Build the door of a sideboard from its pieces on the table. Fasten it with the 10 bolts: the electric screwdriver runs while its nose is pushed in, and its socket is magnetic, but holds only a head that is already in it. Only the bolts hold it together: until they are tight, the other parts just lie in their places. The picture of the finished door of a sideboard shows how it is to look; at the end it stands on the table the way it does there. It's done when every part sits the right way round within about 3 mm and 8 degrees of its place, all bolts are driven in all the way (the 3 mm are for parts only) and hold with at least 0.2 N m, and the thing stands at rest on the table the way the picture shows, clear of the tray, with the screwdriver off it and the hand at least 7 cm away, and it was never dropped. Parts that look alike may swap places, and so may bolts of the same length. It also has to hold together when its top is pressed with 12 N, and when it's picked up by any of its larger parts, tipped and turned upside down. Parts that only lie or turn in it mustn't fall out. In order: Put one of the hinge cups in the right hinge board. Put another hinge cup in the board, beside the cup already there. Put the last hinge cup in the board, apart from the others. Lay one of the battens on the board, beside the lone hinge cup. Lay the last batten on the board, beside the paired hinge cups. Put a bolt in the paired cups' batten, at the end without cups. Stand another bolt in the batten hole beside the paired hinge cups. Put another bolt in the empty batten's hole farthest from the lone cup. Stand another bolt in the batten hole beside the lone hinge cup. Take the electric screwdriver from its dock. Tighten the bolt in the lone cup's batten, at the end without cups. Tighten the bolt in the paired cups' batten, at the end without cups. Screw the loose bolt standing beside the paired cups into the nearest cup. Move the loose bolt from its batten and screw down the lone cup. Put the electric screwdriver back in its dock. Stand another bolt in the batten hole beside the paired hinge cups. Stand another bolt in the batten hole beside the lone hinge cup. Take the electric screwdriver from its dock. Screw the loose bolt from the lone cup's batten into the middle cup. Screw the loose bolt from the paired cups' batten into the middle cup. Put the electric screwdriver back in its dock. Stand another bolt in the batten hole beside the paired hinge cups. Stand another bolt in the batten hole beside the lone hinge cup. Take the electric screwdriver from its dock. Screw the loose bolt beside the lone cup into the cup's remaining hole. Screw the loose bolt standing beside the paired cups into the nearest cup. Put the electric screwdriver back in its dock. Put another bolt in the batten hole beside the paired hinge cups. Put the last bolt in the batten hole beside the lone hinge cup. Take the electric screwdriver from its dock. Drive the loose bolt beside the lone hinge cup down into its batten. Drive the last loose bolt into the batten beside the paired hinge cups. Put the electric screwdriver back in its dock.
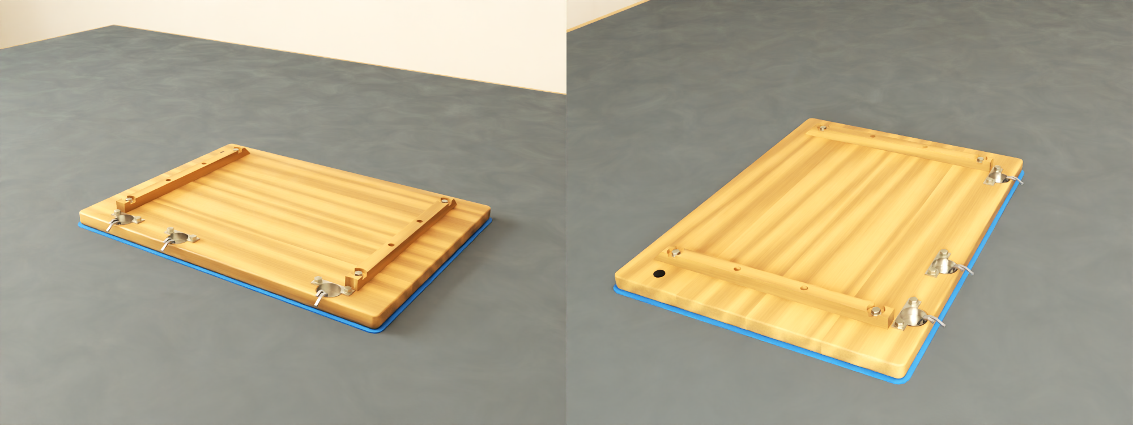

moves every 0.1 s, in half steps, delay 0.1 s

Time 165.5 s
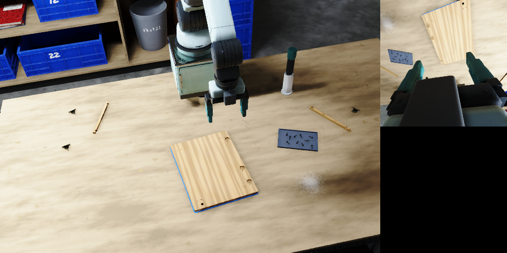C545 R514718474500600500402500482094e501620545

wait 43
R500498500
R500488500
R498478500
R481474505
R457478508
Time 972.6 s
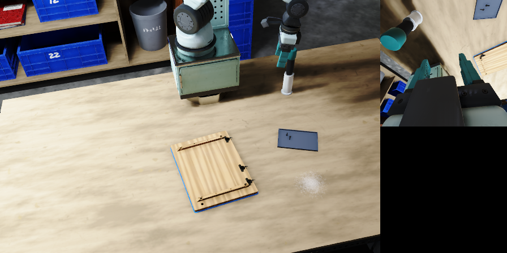C545 R572734566488599500492499400064e526615574

R555480561
R550482554501500494500
R537490545
R530494538
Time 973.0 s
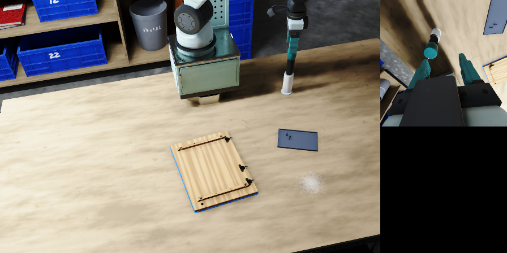C545 R584730579500600500492500400064e526614579

R520500524
R511504514
R505504505
R500502502
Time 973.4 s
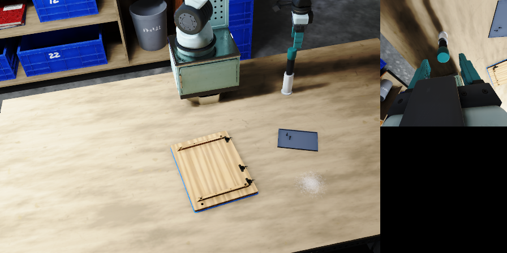C545 R588729585500600500492500400064e529615580

hold
hold
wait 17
R500508500
R499518502
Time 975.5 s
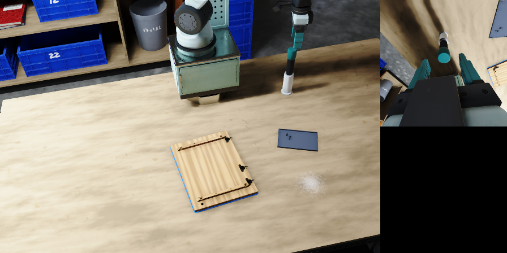C545 R588730585500600500492500400064e529615580

R494534501
R492546502
R492554500
R494558501
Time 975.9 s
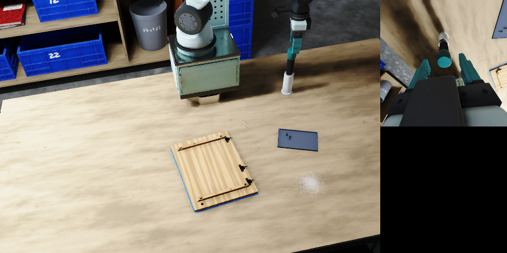C545 R587738585500600500492500400064e533617579

R496556501
R496556501
R496548499
R496538499
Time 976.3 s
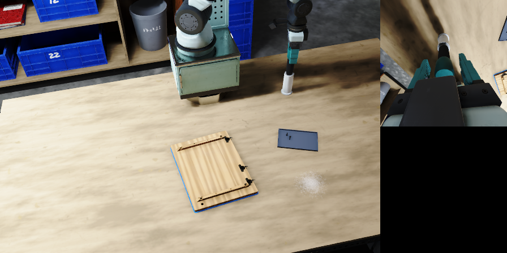C545 R586750586500600500492500400064e541622578

R498526500
R500516502
hold
R500502500
